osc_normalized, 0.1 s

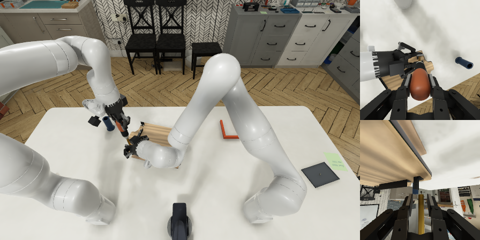R 326 232 897, 52 62 -59, -77 64 0, 30. L 331 239 1054, 1 1 -100, 57 82 1, 34. Camera -84 -1 1581, 63 -1 -77, -1 -100 0

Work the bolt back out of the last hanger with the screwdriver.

[0.000, 0.000, 0.000, 0.000, 0.000, 0.000, 0.30, 0.000, 0.000, 0.000, 0.000, 0.000, 0.000, 1.00]
